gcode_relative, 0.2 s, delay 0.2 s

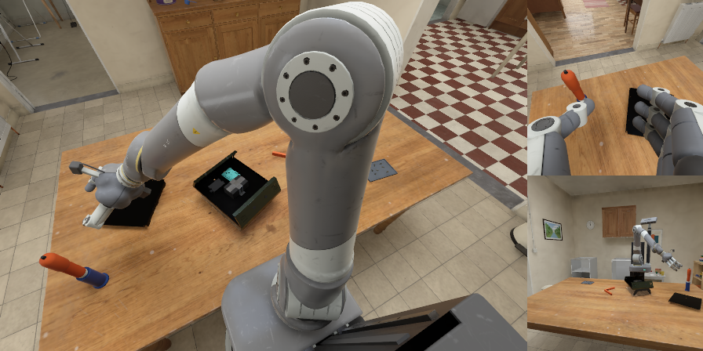R 468 401 273, 28 73 -63, 93 -36 1, 66, tips 0 -46 175, 30 43 178, 0 43 178, -30 44 178. Base. Camera 8 125 782, 56 -26 -79, -42 -91 0

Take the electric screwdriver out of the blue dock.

G91 G1 X-8.8 Y9.6 Z-3.7 A6.0 B-1.3 C5.6 S75.8
